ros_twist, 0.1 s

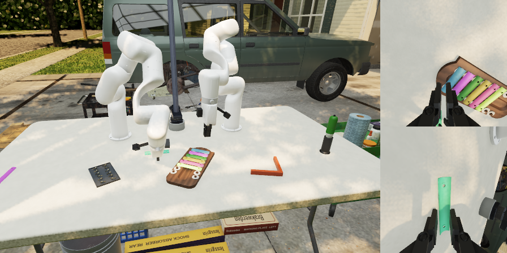R 317 -132 793, -70 0 -72, -72 0 70, 20. L 308 114 871, 0 -4 -100, 100 0 0, 8. Camera 1308 -144 1360, -90 16 -41, 17 99 0

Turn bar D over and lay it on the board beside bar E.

right_twist: {linear: {x: 0.023, y: 0.006, z: 0.004}, angular: {x: 0.00, y: 0.00, z: 0.00}}
right_gripper: {position: 0.017}
left_twist: {linear: {x: 0.000, y: 0.000, z: 0.000}, angular: {x: 0.00, y: 0.00, z: 0.00}}
left_gripper: {position: 0.009}
